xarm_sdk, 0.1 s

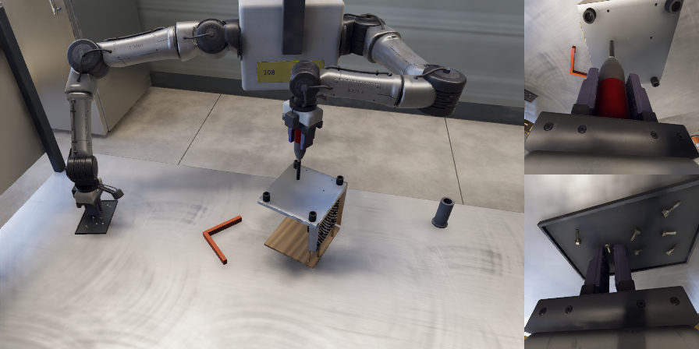R 290 -646 16, 0 -6 -100, 99 -11 0, 11. L 385 -3 328, 0 -1 -100, 79 61 0, 34. Base. Camera 1281 -154 960, -77 4 -64, 6 100 -1
right.set_servo_cartesian([289.5, -646.1, 16.2, 179.9, 3.7, 83.7])
right.set_gripper_position(97)
left.set_servo_cartesian([385.1, -2.9, 328.0, 180.0, 0.4, 127.4])
left.set_gripper_position(304)
base.move(0.0, 0.0, 0.0)

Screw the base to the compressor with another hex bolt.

right.set_servo_cartesian([289.5, -646.1, 15.2, 179.8, 3.8, 83.7])
right.set_gripper_position(95)
left.set_servo_cartesian([385.1, -2.9, 325.1, 180.0, 0.5, 127.4])
left.set_gripper_position(0)
